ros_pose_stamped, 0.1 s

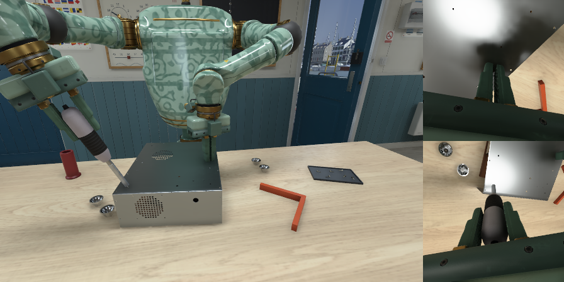R 581 -228 254, -17 33 -93, -29 88 37, 31. L 461 32 120, 0 -1 -100, -32 95 -1, 5. Base. Camera 981 -32 364, -93 13 -35, 14 99 -1
right_pose: {position: {x: 0.5806, y: -0.2276, z: 0.2544}, orientation: {x: 0.162, y: -0.969, z: -0.179, w: 0.055}}
right_gripper: {position: 0.0308}
left_pose: {position: {x: 0.4611, y: 0.0317, z: 0.1198}, orientation: {x: -0.164, y: 0.986, z: -0.003, w: 0.001}}
left_gripper: {position: 0.0046}
base: {forward: 0.0000, left: 0.0000, turn_left: 0.000}

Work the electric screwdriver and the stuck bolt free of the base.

right_pose: {position: {x: 0.5816, y: -0.2302, z: 0.2527}, orientation: {x: 0.161, y: -0.966, z: -0.195, w: 0.061}}
right_gripper: {position: 0.0002}
left_pose: {position: {x: 0.4615, y: 0.0325, z: 0.1094}, orientation: {x: -0.164, y: 0.986, z: -0.002, w: 0.000}}
left_gripper: {position: 0.0032}
